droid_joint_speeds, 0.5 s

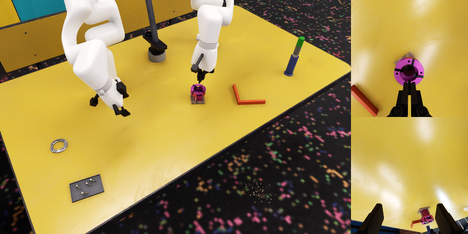R joints 2 -16 -27 151 21 55 82, 363 -380 886, 1 45 -89, -88 43 21, 82. L joints 35 6 8 126 7 42 -27, 404 -13 900, 0 -13 -99, -91 -41 5, 4. Camera 1148 -682 1674, -56 40 -73, 57 82 1

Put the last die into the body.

[-0.32, 0.20, -0.11, -0.10, -0.34, -0.17, 0.26, 0.07, 0.01, 0.11, 0.00, -0.02, -0.21, 0.04, -0.16, 1.00]
